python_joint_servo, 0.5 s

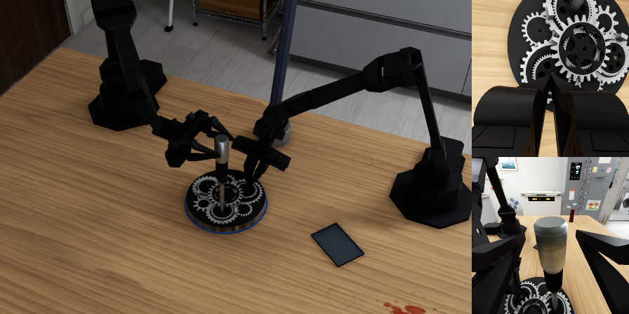R joints 45 12 108 113 47 49, 334 2 236, 4 99 -10, 100 -3 6, 66. L joints 75 21 100 -25 47 -90, 244 33 47, 36 -16 -92, -3 -99 16, 0. Camera 1323 502 1231, -66 -31 -68, -41 91 -1
right.servo_j([0.791, 0.209, 1.893, 1.966, 0.818, 0.863])
right.gripper.move(0.066)
left.servo_j([1.307, 0.360, 1.750, -0.441, 0.817, -1.565])
left.gripper.move(0.000)

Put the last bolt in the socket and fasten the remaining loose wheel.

right.servo_j([0.790, 0.208, 1.878, 1.941, 0.812, 0.895])
left.servo_j([1.312, 0.375, 1.737, -0.443, 0.819, -1.557])
